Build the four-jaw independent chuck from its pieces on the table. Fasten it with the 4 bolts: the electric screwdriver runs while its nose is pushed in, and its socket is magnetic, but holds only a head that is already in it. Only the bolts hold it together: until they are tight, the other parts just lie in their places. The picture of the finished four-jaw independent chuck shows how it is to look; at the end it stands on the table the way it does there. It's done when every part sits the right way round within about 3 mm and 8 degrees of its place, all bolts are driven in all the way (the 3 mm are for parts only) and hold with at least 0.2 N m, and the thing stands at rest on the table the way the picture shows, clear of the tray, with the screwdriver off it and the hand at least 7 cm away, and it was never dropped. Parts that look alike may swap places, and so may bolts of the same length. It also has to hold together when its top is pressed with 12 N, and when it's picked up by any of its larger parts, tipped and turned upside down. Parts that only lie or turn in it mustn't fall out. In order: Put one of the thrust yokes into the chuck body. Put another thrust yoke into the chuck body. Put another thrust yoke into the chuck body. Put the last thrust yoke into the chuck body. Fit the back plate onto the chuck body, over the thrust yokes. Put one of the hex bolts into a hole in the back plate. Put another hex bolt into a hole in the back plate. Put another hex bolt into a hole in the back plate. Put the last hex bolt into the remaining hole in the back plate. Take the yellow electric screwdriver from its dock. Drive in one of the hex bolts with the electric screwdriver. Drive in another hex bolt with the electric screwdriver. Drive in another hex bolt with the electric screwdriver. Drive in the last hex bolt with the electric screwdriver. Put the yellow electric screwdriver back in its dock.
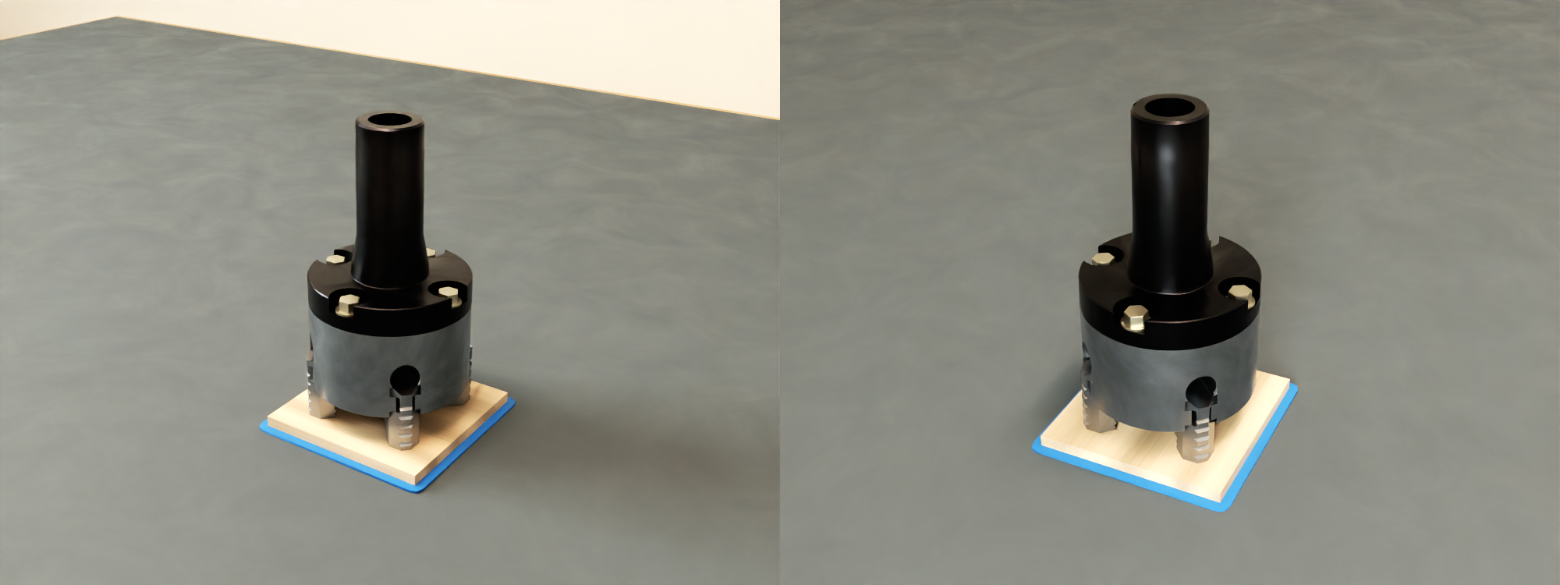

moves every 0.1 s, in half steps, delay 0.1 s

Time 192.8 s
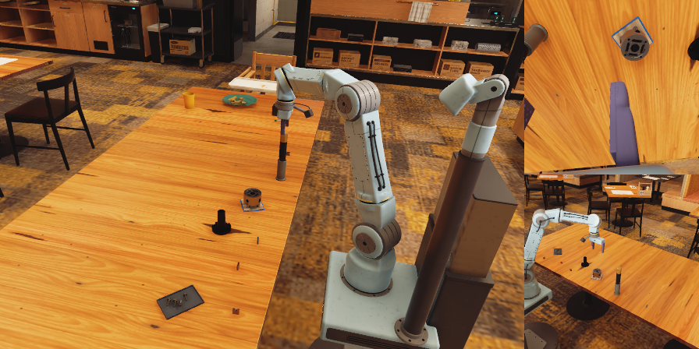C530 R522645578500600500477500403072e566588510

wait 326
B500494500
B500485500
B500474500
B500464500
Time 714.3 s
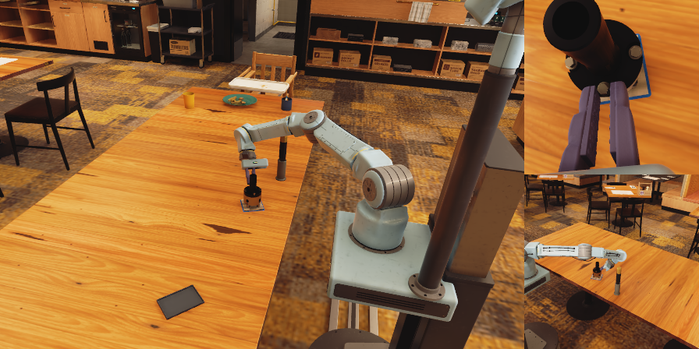C530 R493702581513572431402500482010e552637577

R498504499
hold
hold
R498506499
R498510499
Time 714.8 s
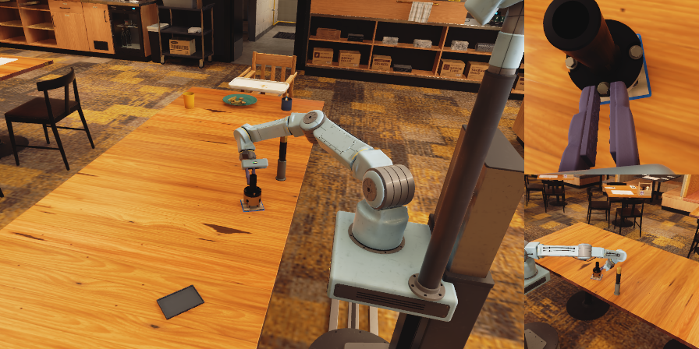C530 R493702581514571431402501481010e551637576

R498514499
R498496499
hold
hold
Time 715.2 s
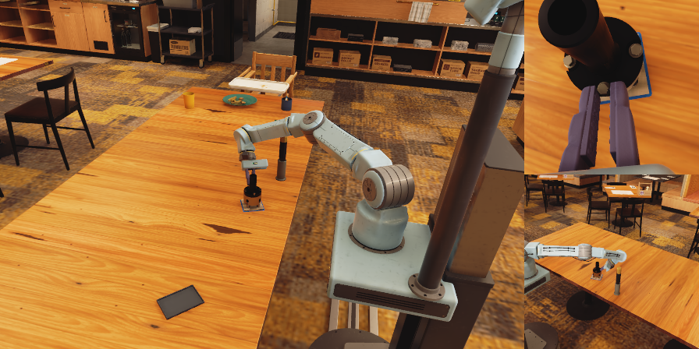C530 R493703582514572432402501481010e551637576

hold
hold
hold
hold
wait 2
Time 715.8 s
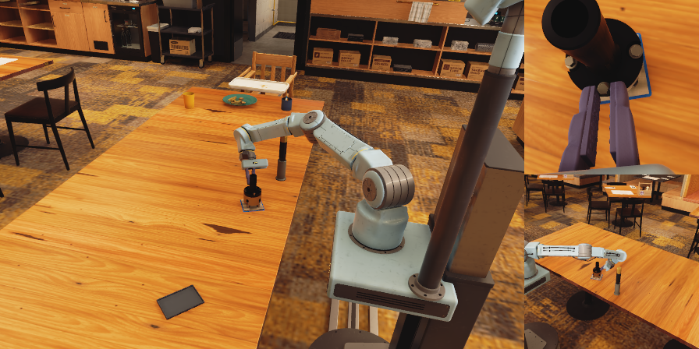C530 R493703582514572432402501481010e551637576

hold
hold
hold
hold
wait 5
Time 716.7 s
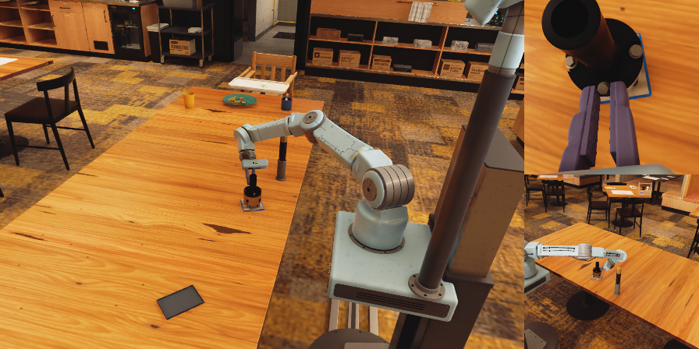C530 R493703582514572432402501481010e551637576

hold
hold
hold
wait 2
R498500499
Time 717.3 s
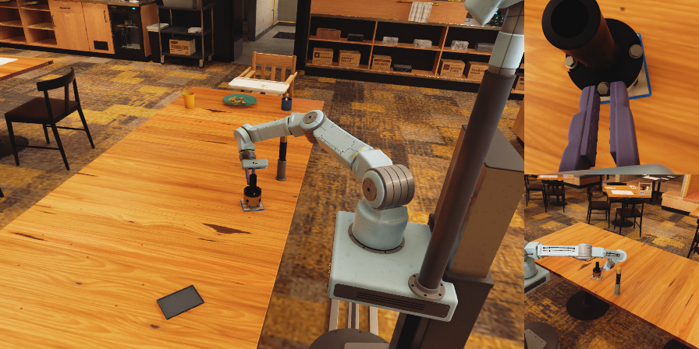C530 R493703582514572432402501481010e551637576

hold
R496500499
hold
R497500497
R495502496
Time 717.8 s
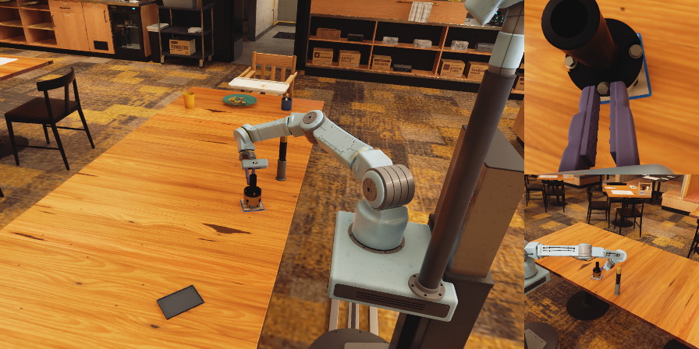C530 R493703581514572432402501481010e551637576

hold
R497500497
hold
R500500496
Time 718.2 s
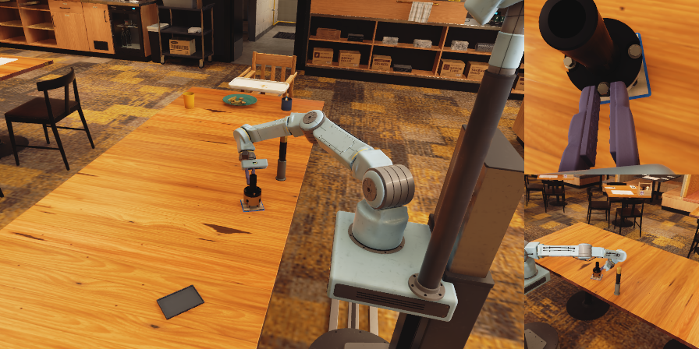C530 R493703581514572432402501481011e551637576

hold
R501498498
hold
R498500499
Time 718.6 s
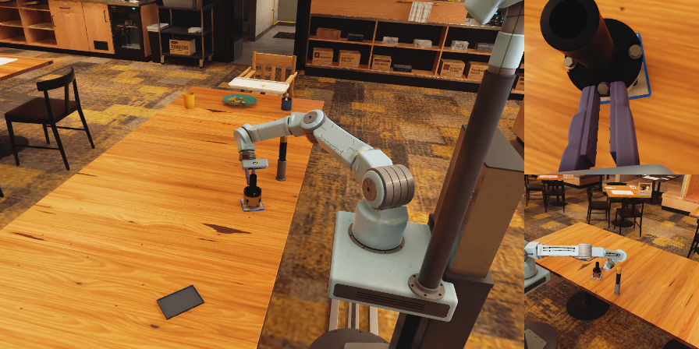C530 R493703581513572432402501481010e551636576

hold
R498500499
hold
R496500499
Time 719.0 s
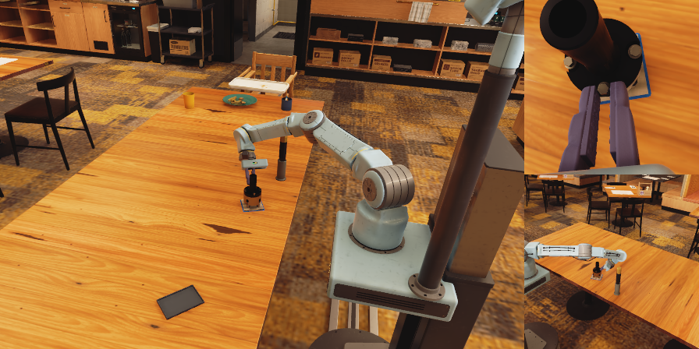C530 R493703581514572432402501481011e551637576

hold
R499500497
R499502497
R498504499
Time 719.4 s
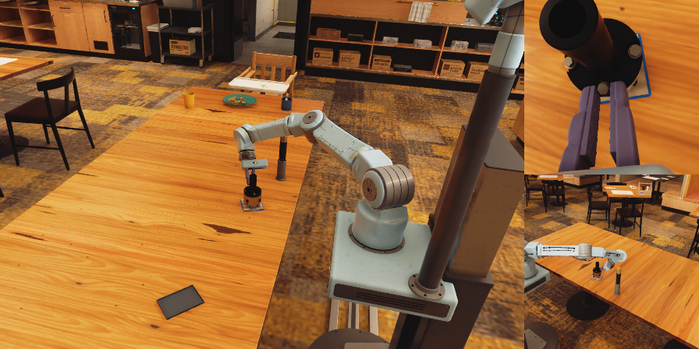C530 R493703581514572432402501481011e551637576

R498506499
R498506499
R499506497
hold
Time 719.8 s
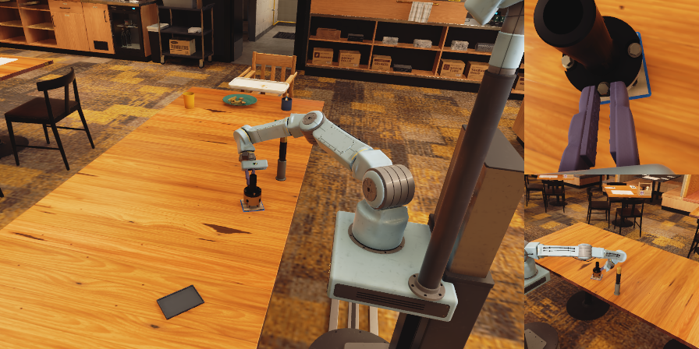C530 R493704581514572432402501481011e551637576

hold
hold
hold
hold
hold
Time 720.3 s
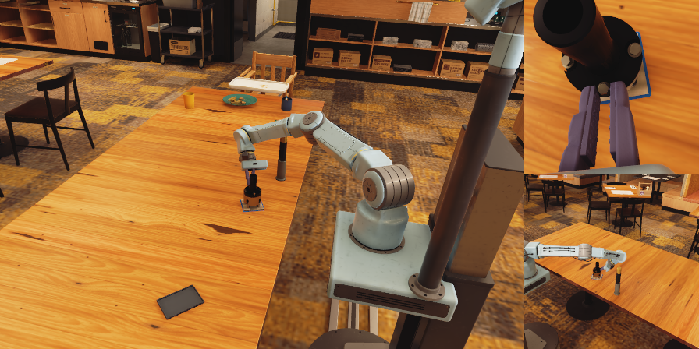C530 R493704581513572432402501481011e551637576

hold
hold
R497502497
hold
R497502497500500500514
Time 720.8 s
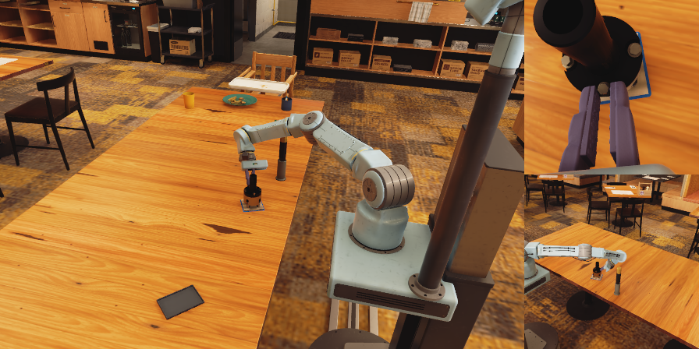C530 R493704581514572432402501481011e551637576

R497502497500500500506
hold
R497502497
R495500496
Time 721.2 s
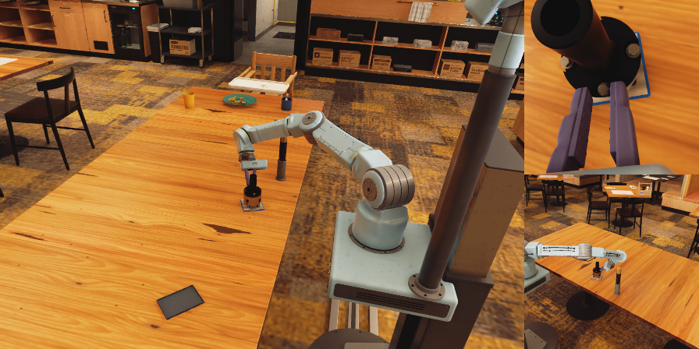C530 R493704581514572432402501481017e550637576

hold
R496500499
hold
hold
